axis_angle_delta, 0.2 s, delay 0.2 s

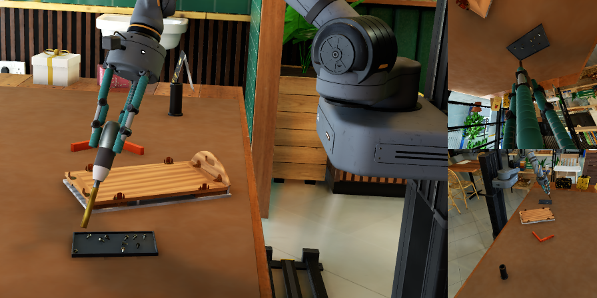R 533 18 174, 21 48 -85, -92 -20 -34, 37. Base. Camera 337 1227 528, -1 -96 -28, -100 -1 6

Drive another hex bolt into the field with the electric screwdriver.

position: 1.8 3.9 1.6; rotation: -0.92 0.20 0.34 16.6; gripper: 2.0
base: 0.0 0.0 0.0
